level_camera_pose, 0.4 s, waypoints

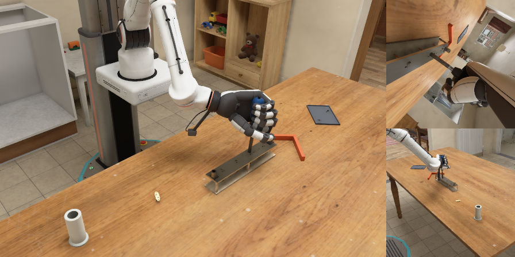R 248 555 817, 69 17 -70, 68 18 71, 0, tips 49 92 145, 29 59 90, 8 55 92, -14 51 85, -31 49 80. Base. Camera 717, 1 55 84, 100 -1 0
R562639454569517430568518571000t500500500i500500500m500500500r500500500l500500500 B500500500

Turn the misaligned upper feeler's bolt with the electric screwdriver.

R567639459586517453545517588000t499501500i500507494m499510493r498509494l500506491
